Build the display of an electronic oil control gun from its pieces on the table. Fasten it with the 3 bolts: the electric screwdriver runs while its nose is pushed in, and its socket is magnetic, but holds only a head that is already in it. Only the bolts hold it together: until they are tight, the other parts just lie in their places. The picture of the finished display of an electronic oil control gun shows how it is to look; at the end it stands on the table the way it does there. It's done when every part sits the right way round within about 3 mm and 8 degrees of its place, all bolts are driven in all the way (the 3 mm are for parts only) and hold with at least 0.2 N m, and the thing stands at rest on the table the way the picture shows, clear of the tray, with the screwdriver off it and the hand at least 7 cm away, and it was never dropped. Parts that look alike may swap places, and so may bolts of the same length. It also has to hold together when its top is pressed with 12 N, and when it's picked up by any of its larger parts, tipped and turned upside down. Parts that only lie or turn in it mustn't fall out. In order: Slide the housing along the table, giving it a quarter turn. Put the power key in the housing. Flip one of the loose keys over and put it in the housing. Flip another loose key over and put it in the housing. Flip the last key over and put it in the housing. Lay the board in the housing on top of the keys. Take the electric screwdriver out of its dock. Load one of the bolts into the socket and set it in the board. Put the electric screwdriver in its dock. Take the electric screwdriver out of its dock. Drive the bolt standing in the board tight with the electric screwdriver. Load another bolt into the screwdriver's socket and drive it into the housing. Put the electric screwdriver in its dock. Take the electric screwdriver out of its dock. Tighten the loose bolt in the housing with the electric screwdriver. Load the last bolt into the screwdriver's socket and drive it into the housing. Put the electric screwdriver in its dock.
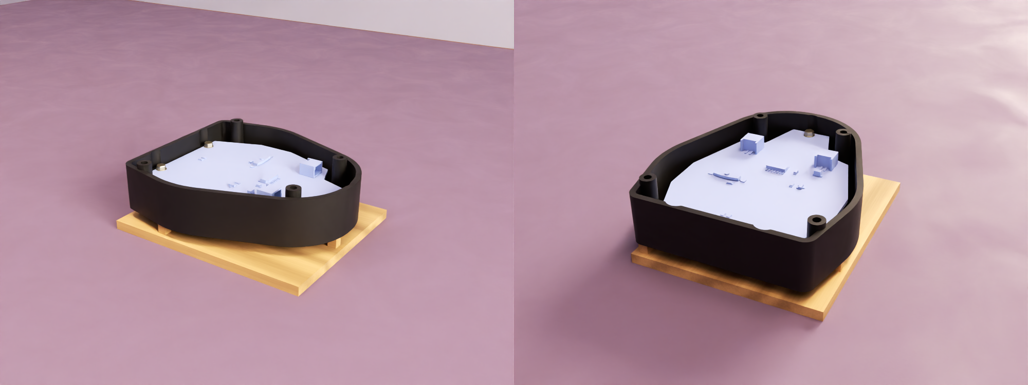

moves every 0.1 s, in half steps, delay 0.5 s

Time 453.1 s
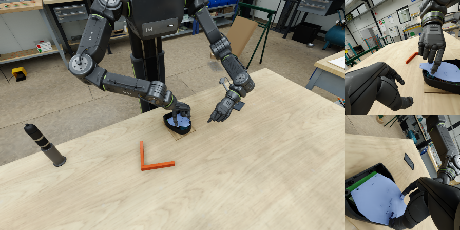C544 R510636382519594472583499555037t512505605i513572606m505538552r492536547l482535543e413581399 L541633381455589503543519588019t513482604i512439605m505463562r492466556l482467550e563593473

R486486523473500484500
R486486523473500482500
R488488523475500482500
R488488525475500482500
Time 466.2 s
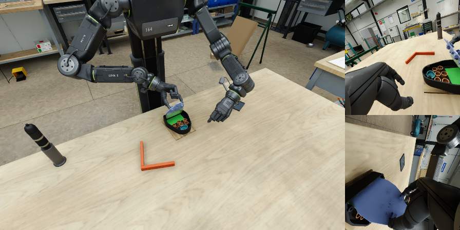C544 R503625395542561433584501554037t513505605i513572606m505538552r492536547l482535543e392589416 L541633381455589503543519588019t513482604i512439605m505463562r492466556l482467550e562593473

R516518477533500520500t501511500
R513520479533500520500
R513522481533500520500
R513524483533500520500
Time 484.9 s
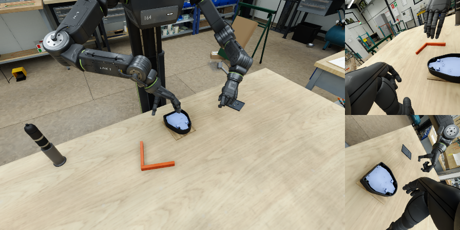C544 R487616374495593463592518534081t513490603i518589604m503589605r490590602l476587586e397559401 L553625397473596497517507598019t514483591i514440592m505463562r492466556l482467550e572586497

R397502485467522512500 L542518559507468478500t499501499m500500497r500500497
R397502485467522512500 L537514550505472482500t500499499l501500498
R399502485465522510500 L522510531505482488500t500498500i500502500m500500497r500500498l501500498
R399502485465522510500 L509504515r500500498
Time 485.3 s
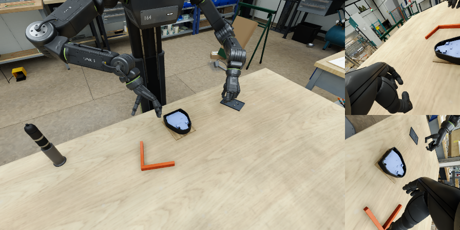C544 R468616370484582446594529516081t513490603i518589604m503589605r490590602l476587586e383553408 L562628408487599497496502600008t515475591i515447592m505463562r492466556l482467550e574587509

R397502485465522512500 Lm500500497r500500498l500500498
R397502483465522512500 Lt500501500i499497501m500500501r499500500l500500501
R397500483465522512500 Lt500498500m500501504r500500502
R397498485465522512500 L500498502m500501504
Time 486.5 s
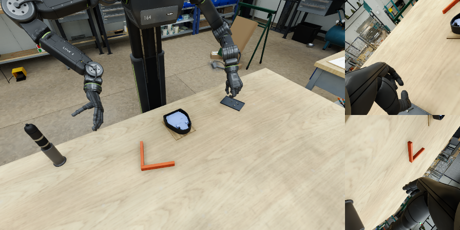C544 R410616360444532424582537455081t513490603i518589604m503589605r490590602l476587586e368537420 L570632419500600500475500597005t514474590i515448591m505464562r492467554l482467549e572588517

hold
hold
hold
hold
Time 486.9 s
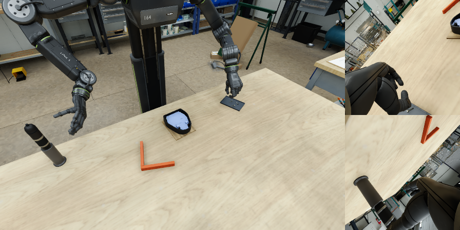C544 R394616357434515427574532440081t513490603i518589604m503589605r490590602l476587586e368538421 L570632419500600500475500597005t514474590i515448591m505463562r492467555l482467550e572588517

hold
hold
hold
hold
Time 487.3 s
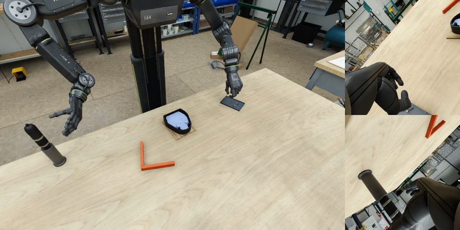C544 R392616357433513427572531438081t513490603i518589604m503589605r490590602l476587586e368539421 L570632419500600500475500597005t514474590i515448591m505463562r492467555l482467550e572588517

hold
R493500492
R481502479
R468506462
R459508451
R454510443
R452510443
R455508447
R459506453
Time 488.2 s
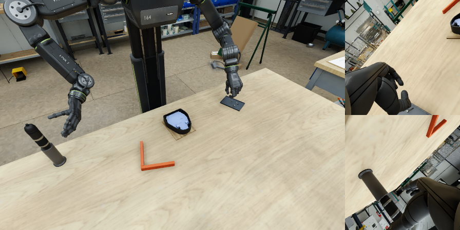C544 R390617354433513427572531438081t513490603i518589604m503589605r490590602l476587586e368539421 L570632419500600500475500597005t514474590i515448591m505463562r492467555l482467550e572588517

R468506462
R478504469
R484504475
R487502477
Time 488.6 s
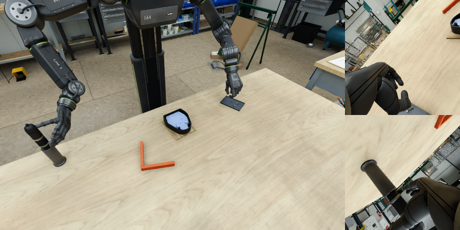C544 R382619344432513427572531438081t513490603i518589604m503589605r490590602l476587586e369541420 L570632419500600500475500597005t514474590i515448591m505463562r492467555l482467550e572588517

R487504479
R487504479
R491502483
R495500492
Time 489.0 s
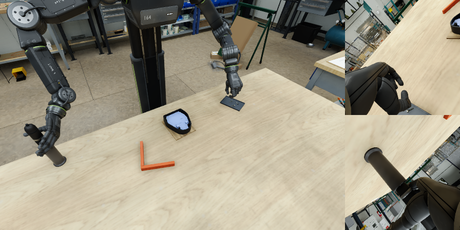C544 R377620337432513427572531438081t513490603i518589604m503589605r490590602l476587586e370544420 L570632419500600500475500597005t514474590i515448591m505463562r492467555l482467550e572588517

Ri500499500
hold
hold
hold
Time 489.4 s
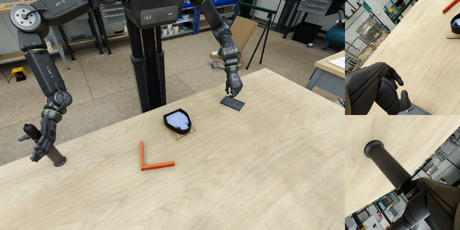C544 R375621332432513427572531438081t513490603i518590604m503589605r490590602l476587586e371546419 L570632419500600500475500597005t514474590i515448591m505463562r492467555l482467550e572588517

Ri500499501
Rt502505502i500489503m500496500
Rt508523503i500461497m501477498r500486501l500497502
Rt513545497i499446474m501449476r501454490l502475505
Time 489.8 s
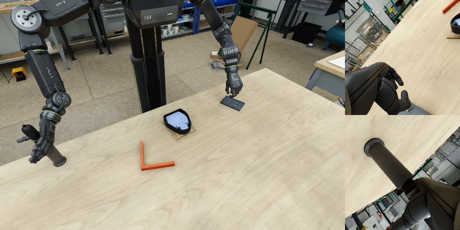C544 R375621332433514427573531439081t513490603i518588604m503589605r490590602l476587586e371546419 L570632419500600500475500597005t514474590i515448591m505463562r492467555l482467550e572588517

Rt512550487i500461452m501452457r502443464l505448491
Rt508541481i500487456m500473456r502460452l505449464
Rt503522486i500501475m500493472r501487460l509474458
Rt503512490i500503486m500499486l500496469
Rt499508494i500503486m501500487r500502486
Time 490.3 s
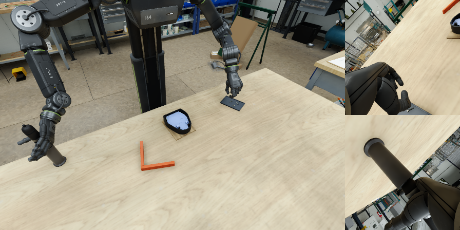C544 R375621332433514427573531439031t520512606i518549600m504561601r490570603l477579590e371546419 L570632419500600500475500597005t514474590i515448591m505463562r492467555l482467550e572588517

Rt499508493i500504485m501501486r500503485l500502484
Rt499507495i500504486m501502485r500503484l500502484
Rt501507495r500504483l499503483
R498484506t501505496i500506485m500503484r500505482l499504482
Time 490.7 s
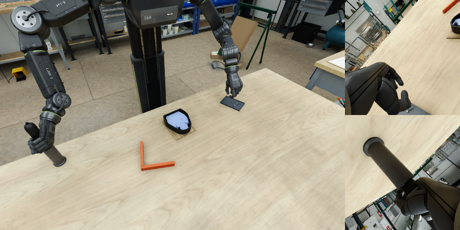C544 R375622331432514428572531438000t529549590i517533565m504533565r492530563l482530560e371546419 L570632419500600501475500597005t514474590i515448591m505463562r492467555l482467550e572588517

R498470504t501506496i500506484m500504483r500506481l499504481
R500454504t500506496m500504482l499505480
R502444504i500506484m500505482r500507480
R502430502t499507496m500506481l499505480
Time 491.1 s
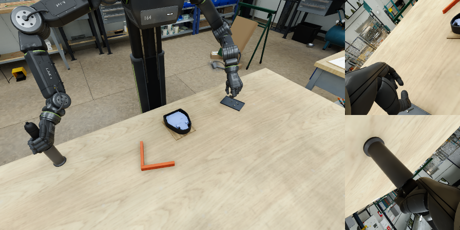C544 R374622331432514428572531438000t528552587i517532564m505533564r492529562l482530560e371546419 L570632419500600501475500597005t514474590i515448591m505463562r492467555l482467550e572588517

R502416502i500506483r499507480l499505479
R502398502t499507496r499507479
R504386502m500506480l499506478
R519394509500494500500t499508496i500506483l499506478e486422525
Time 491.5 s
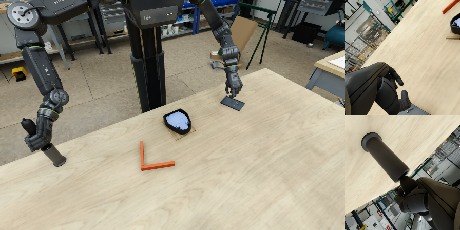C544 R374616332432513428572531438000t530553586i517532564m504532564r492529562l481530559e369541420 L570631419500600500475500597005t514474590i515448591m505463562r492467555l482467550e572588517

R543414519500488500500i500506482m501506480
R572446531500480500500m501506481r500508478l500505478
R594474538500474500500t498508494m501506480r500508479
R606492541500470500500i500506482r500508477
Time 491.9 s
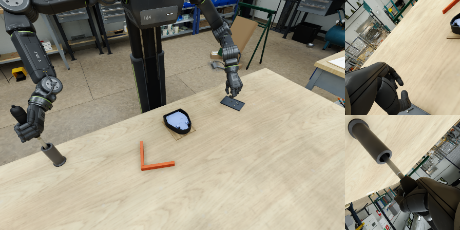C544 R374599331433513427572531438000t529553586i517531563m504532563r492528561l481529559e366527422 L570632419500600501475500597005t514474590i515448591m505463562r492467555l482467550e572588517

R607498543500470500500t498509494r499509478
R609498545502470500500i500506481m500506479r499509477
R609498545502468500500t498509494r499509478
R611498543502468500500
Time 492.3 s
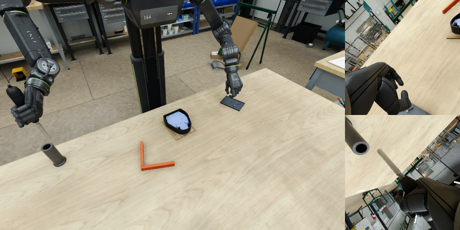C544 R385588335440513421578531446000t530554587i517531563m505531563r492527561l481528558e365519425 L570632419500600501475500597005t514474590i515448591m505463562r492467555l482467550e572587517

R613500543500468500500
R613500543500468500500i500506480l500507479
R613500545500468500500
R611498545502468500500l500506479
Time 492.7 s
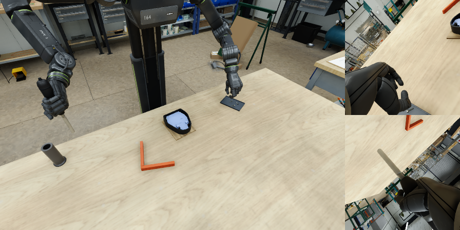C544 R405588342456513411587532461000t529554586i517530563m505531563r492526561l481527558e365519425 L570632419500600501475500597005t514474590i515448591m505463562r492467555l482467550e572587517

R611498545502466500500t498510493l500507479
R611498543502466500500
R612500541500468500500l501506479
R612500541500468500500l500507479
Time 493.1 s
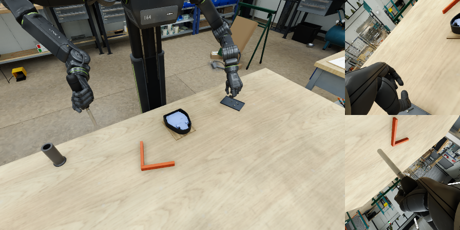C544 R425588349473513405592533478000t529554586i517530563m505530563r492526561l481528558e366524423 L570632419500600501475500597005t514474590i515448591m505463562r492467555l482467550e572587517

R612500541500468500500t498510493r500509478
R611498543502468500500l501506479
R609498543502468500500l500507479
R602498541502470500500t498510492
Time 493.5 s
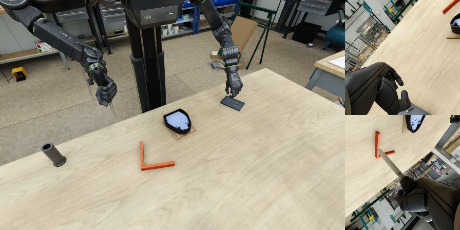C544 R445588356492513401594533497000t529554586i516530563m505530563r492526561l481528558e368533420 L570632419500600501475500597005t514474590i515448591m505463562r492467555l482467550e572587517

R590498536502472500500l501506479
R563496524502480498500l500507479
R533498514r499509477
R512498507l501506479
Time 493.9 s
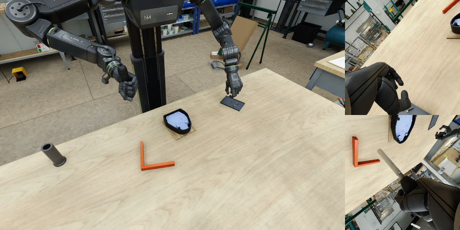C544 R466589363510513401593534514000t529555586i516530563m505530563r493526561l481528558e373544416 L570632419500600501475500597005t514474590i515448591m505463562r492467555l482467550e572587517

R502498504500498500500t497509494r499509478l500507479
Rm500507479
Rl501506479
Rl500507479
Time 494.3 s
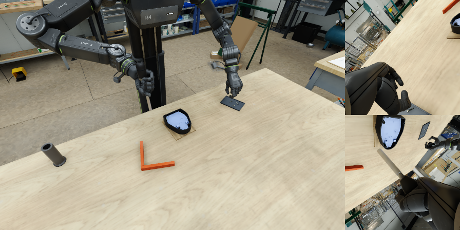C544 R478588368522514404591533526000t529555585i516530563m505530563r493526561l481528558e377551413 L570632419500600501475500597005t514474590i515448591m505463562r492467555l482467550e572587517

R500498502502500500500
Rl501506479
Rl500507479
hold
R500498504t498510494l501506480
Rl500507480
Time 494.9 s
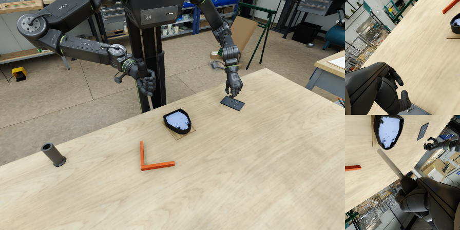C544 R479588368523514404591533527000t529555585i516530563m505530563r492526560l481528558e378551413 L570632419500600501475500597005t514474590i515448591m505463562r492467555l482467550e572587517

hold
Ri501506480l500505480
Rt498510493l500507480
hold
Rl499507480
hold
Ri500506480
hold
Rl500505480
Rl500507480
hold
Rl500505480
Rl499507480
hold
Rl500505480
Rl500507480
hold
Rl500505480
Rl499507480
hold
Rl500505480
Rl500507480
hold
Rl500505480
Rl500507480
hold
Rt498509493l500505480
Rl499507480
Rt499509493
hold
Rl500505480
Rl500507480 B500503500
Rt498508495 B500515500
Rl500505480 B500530500
R509496509l499507480 B500543500
B501548500
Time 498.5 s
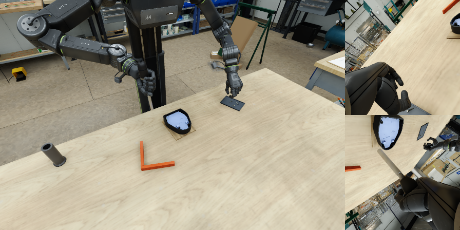C544 R479588368523514404591533527000t530555585i517530562m505530563r492526560l481527558e378551413 L570632419500600500475500597005t514474590i515448591m505463562r492467555l482467550e572587517

Rl500505480 B501546500
Rl500507480 B500536500
B500520500
Rt498508495l500505480
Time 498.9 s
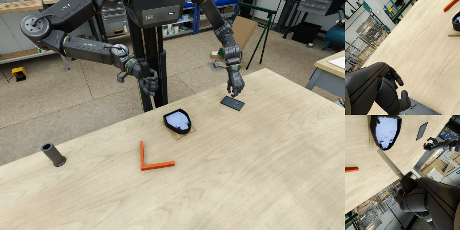C544 R485589372523514404591533527000t530555585i517530562m505530563r492526560l481527558e388552418 L577631423501600501475499597005t514474590i515448591m505463562r492467555l482467550e583587523

Rl500507480
hold
Rl500505480
Rl500507480
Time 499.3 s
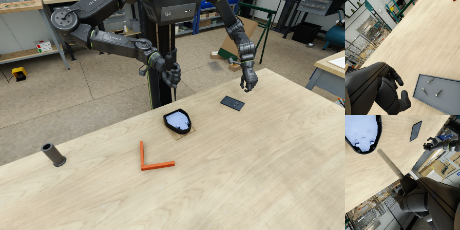C544 R504588382523514404590534527000t530555585i517530562m505530563r492526560l481527558e401551426 L595632433500600500475500597005t514474590i515448591m505463562r492467555l482467550e596587530

Rl500505479
Rl500507480
Rl500506479
Rl500505480
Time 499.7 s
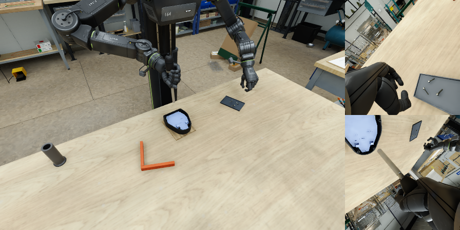C544 R501589380523514404591533527000t530555586i517530562m505530563r492526560l481527558e401551426 L593631432501600501475500597005t514474590i515448591m505463562r492467555l482467550e596587529

Rl499507480
Rt499508495l499507479
hold
Rl500505480
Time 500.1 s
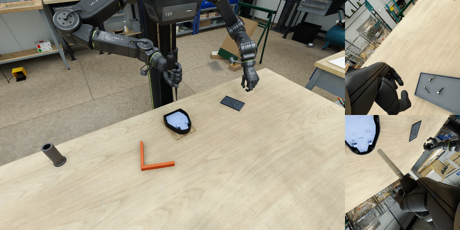C544 R502589381523514404591533527000t530555586i517530562m505530563r492526560l481527558e401551426 L594632432500600500475500597005t514474590i515448591m505463562r492467555l482467550e596587530

hold
hold
hold
hold
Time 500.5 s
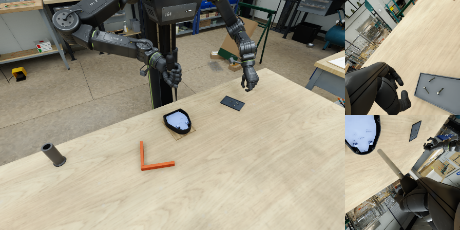C544 R502589381523514404591533527000t530555586i517530562m505530563r492526560l481527558e401551426 L594632432500600500475500597005t514474590i515448591m505463562r492467555l482467550e596587530

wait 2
Rl501506480
hold
Rt498508495
Rl500507480
Rm501507479l499507479
Rl500505480
Rl499507479
hold
Rl500507480
Rm500507479l500507479
Rl500507480
Rl499507479
Rl500507480
Rl500507479
Rl500507480
Rl499507479
Rl500507480
Rl499507479
Rl500507480
Rl499507479
Ri500506480m500507479l500507480
Rl499507479
Rl500507480
Rl499507479
Rl500507480
Rl499507479
Rl500507480
Rl500507479
Rl500507480
Rl499507479
Rl500507480
Rl499507479
Ri499506480l500507480
Rl499507479
Rl500507480
Rl500507479
Rl500507480
Rl500507479
Ri500506480r500510478l500507480
Rl500507479
Rl500507480
Rt498509495l499507479
Rl500507480
Rl499507479
Rl500507480
Rr499510478l499507479
Rl500507480
Rl500507479
Rt498509493i501506480l500507480
Rl500507479
Rl500507480
Rm499507479
Rl500505480
Rl499507479
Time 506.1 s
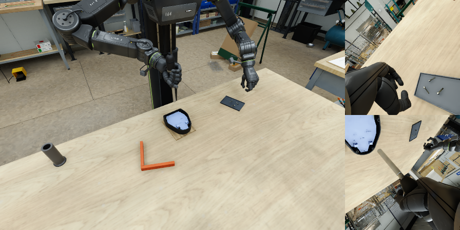C544 R502589381523514404591533527000t530554587i516530562m505530563r493526560l481527558e401551426 L594632432500600501475500597005t514474590i515448591m505463562r492467555l482467550e596587530

hold
Ri500507480l500505480
Rm500507479
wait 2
Rr498510478
hold
Ri499507480l501506480
Rt498508495
hold
Rr499510478l500507480
hold
Rl500505480
Rm500507479l500507480
hold
Rl500505480
Rl499507480 L500500502500498500500t501501500i500498500
Rr500510478 L498502502500488500500
Rl500505480 L496506502500476500500t500501500
Ri500507480l500507480 L494508502498464500500
L492510501500458500500
Rl500505480 L492512501500456500500
